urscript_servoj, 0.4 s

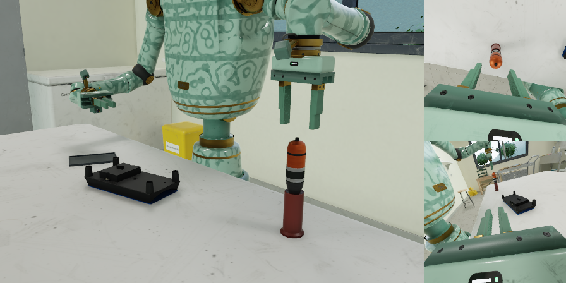R joints 0 30 -8 95 145 -96 115, 338 -153 169, 0 100 -6, 100 0 0, 15. L joints -9 69 24 91 112 -123 35, 334 603 235, 0 1 -100, 0 -100 -1, 58. Torso joints 387. Base. Camera 968 1070 395, -64 -72 -25, -75 66 0
servoj([-0.0052, 0.5198, -0.1418, 1.6548, 2.5316, -1.6761, 2.0021]) # right
rq_move(221) # right
servoj([-0.1545, 1.2102, 0.4244, 1.5871, 1.9528, -2.1433, 0.6077]) # left
rq_move(120) # left
set_torso([0.387])
set_base([0.000, 0.000, 0.0000])

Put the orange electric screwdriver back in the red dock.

servoj([-0.0044, 0.5202, -0.1427, 1.6536, 2.5329, -1.6772, 2.0025]) # right
servoj([-0.1597, 1.2210, 0.4307, 1.5848, 1.9695, -2.1491, 0.6123]) # left
